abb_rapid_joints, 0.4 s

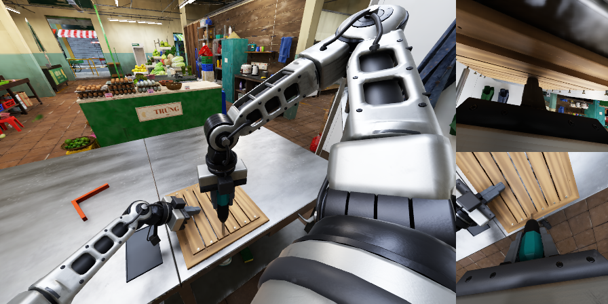R joints -28 126 20 136 -76 59 -91, 303 -260 950, 1 0 -100, -53 -85 0, 32. L joints 59 -12 -85 43 -70 41 -68, 436 -252 799, -10 -80 -60, 99 -12 0, 0. Torso joints 399. Base. Head -47 33. Camera 100 -65 1293, 57 -61 -54, -73 -68 0
T_ROB_R: MoveAbsJ [-28.1,126.1,19.6,136.2,-75.9,59.1,-90.7], vmax, fine, tool0;
T_ROB_R: g_MoveTo 32.0;
T_ROB_L: MoveAbsJ [58.5,-12.4,-85.2,43.0,-69.9,41.3,-67.7], vmax, fine, tool0;
T_ROB_L: g_MoveTo 0.0;
Set_torso [398.9];
Set_base [0.0,0.0,0.0];
Set_head [-46.9,32.9];

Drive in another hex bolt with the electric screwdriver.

T_ROB_R: MoveAbsJ [-28.8,126.0,19.3,136.1,-76.6,58.4,-90.6], vmax, fine, tool0;
T_ROB_R: g_MoveTo 0.3;
T_ROB_L: MoveAbsJ [58.5,-12.7,-85.4,42.2,-70.0,41.5,-67.8], vmax, fine, tool0;
T_ROB_L: g_MoveTo 0.3;
Set_base [-0.1,0.0,0.0];
Set_head [-46.7,32.9];
